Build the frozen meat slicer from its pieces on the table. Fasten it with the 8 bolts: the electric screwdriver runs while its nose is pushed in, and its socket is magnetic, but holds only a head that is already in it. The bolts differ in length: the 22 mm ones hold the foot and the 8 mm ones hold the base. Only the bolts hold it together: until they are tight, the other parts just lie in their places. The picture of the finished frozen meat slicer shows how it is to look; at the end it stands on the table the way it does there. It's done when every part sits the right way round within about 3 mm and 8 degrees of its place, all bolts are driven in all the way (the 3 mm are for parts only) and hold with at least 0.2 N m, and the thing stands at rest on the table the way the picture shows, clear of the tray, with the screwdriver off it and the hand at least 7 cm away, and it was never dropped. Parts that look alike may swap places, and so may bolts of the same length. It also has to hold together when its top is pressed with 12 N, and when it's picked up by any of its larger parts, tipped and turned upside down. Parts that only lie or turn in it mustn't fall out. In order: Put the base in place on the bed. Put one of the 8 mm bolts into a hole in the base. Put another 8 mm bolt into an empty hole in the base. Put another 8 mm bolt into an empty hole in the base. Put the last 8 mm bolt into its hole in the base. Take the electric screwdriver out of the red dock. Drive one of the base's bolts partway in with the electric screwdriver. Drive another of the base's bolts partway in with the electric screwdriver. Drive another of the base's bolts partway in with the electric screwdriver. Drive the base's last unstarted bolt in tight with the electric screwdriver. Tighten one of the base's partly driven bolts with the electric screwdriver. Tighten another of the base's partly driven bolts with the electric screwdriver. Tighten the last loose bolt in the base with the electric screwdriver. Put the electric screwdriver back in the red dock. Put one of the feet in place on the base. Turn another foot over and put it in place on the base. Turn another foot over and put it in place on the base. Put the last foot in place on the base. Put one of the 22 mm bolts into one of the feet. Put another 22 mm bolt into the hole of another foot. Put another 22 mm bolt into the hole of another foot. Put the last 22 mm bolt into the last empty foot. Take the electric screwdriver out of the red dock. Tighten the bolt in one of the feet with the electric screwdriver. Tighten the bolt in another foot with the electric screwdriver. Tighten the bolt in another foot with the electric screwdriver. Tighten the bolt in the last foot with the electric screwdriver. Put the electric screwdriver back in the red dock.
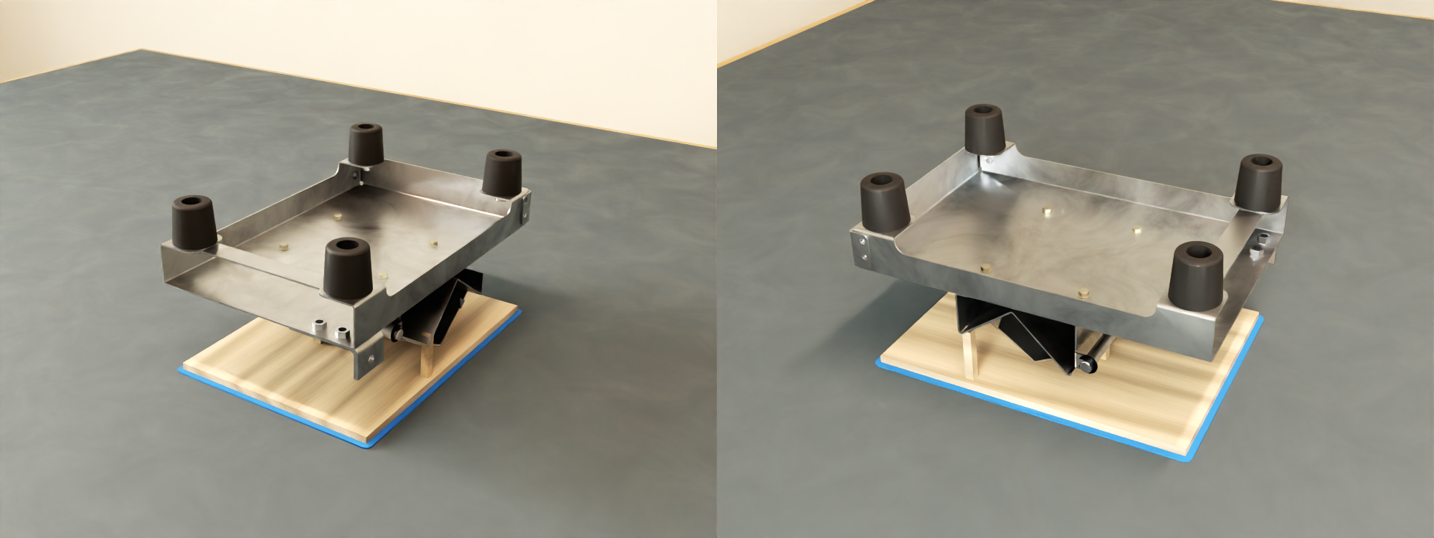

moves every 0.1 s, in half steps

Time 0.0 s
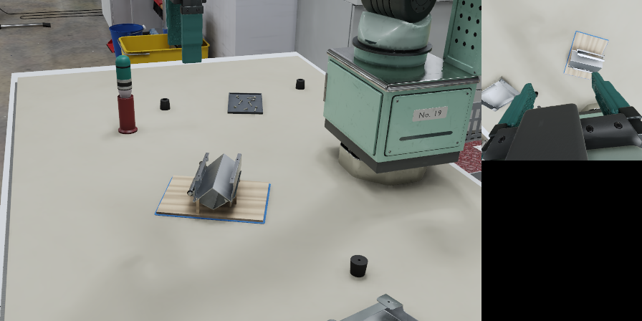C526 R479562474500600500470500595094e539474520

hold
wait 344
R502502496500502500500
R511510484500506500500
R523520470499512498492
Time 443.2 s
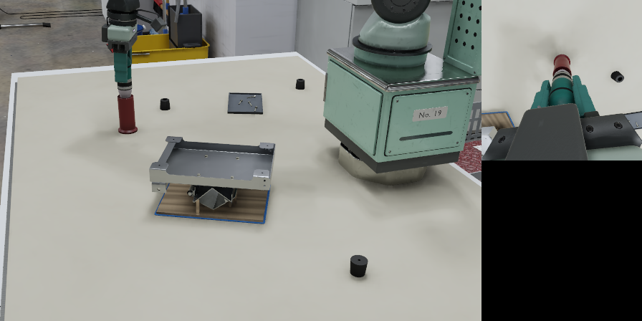C526 R433611587493600501505499600035e501507566

R502504499499500498523e500502510
hold
hold
hold
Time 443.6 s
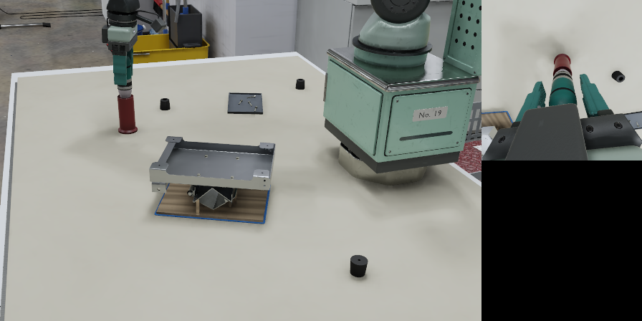C526 R433612586494600501505500600058e501507567

hold
hold
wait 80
R500490500
R500472500
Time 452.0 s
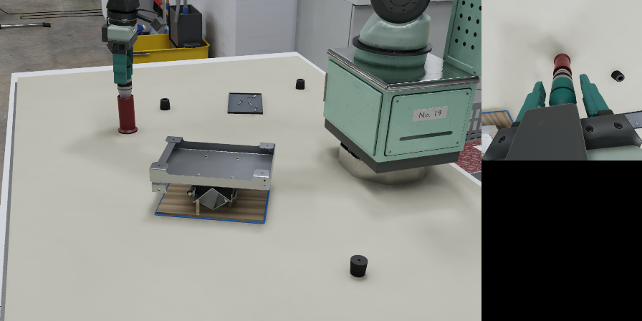C526 R433610586494600500505500600058e501507567

R500450500
R498434501
R501422504
R505412506
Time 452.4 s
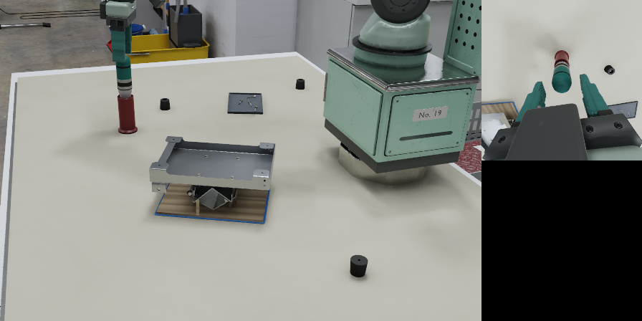C526 R433596587494600501505500600058e505500567

R514426525
R526456551500500497500
R537494572499500496494
R539526576
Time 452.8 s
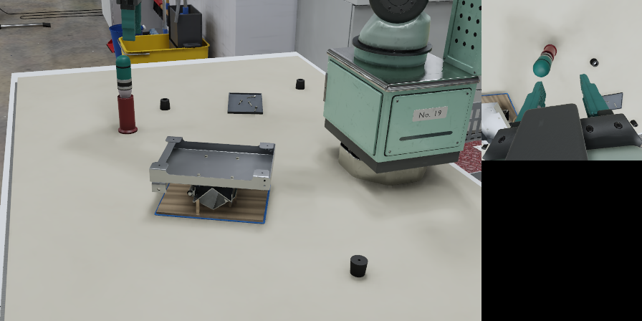C526 R439589598496600500505500600058e510495571

R538548574500500497500
R537560570500500497504
R534568565500500497514
R530570560500500497500
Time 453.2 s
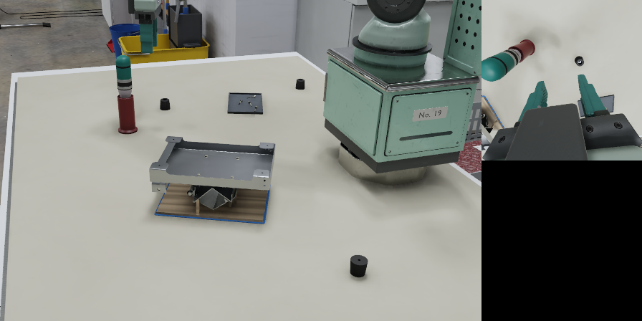C526 R446602613498600500505500600060e510499580

R528574557
R526576551500500497486
R524578545
R517576532
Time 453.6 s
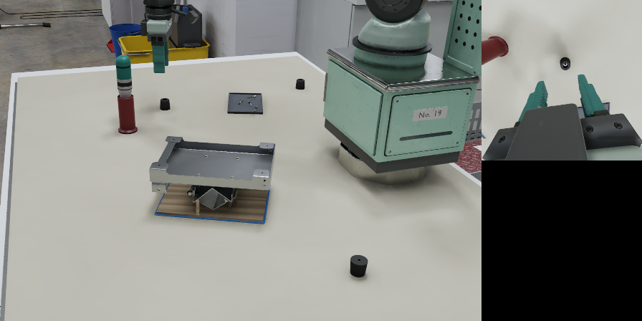C526 R452618623500600500505500600052e507509588

R509568518
R504560509
R502548503
R500536500
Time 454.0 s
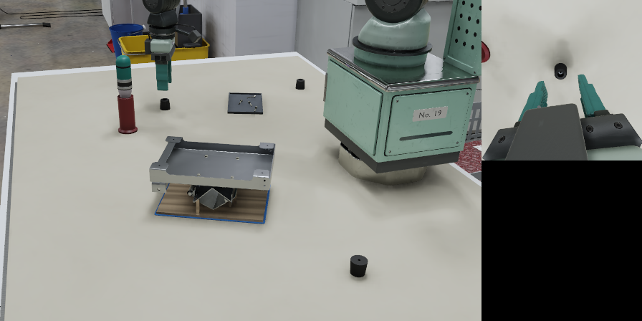C526 R452630625499600500505500600052e505517591

R500522500
R500510500
hold
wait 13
R500500500500500500490
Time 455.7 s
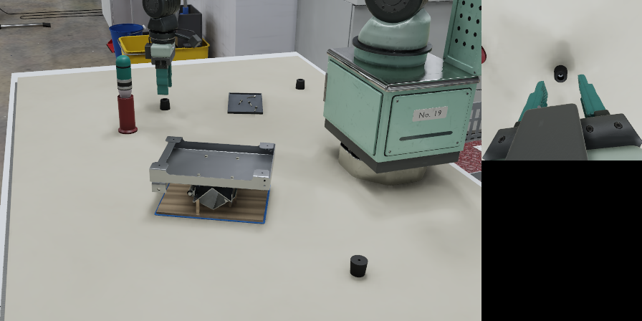C526 R452632625499600500505500600052e504519592

R502508499
R500518497
R499528496
R498532497
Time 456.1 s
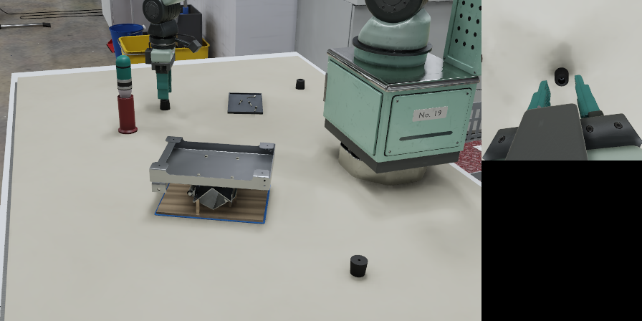C526 R452636624499600500505500600042e503521592

R499530498
R500526500
R501522502
R500516500
